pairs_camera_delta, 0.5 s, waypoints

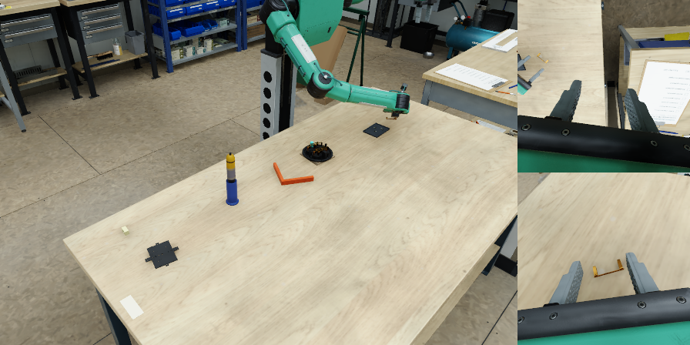R 657 -301 1966, 17 2 99, 98 13 -17, 58. L 808 -755 1980, 4 85 52, 86 -29 42, 58. Base. Camera 960, 0 -81 -59

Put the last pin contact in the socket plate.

R: position x=+3 y=+3 z=+11 rotation rx=+2.6 ry=-4.8 rz=-4.3 | L: position x=-1 y=+0 z=+0 rotation rx=+0.1 ry=+0.0 rz=+0.0
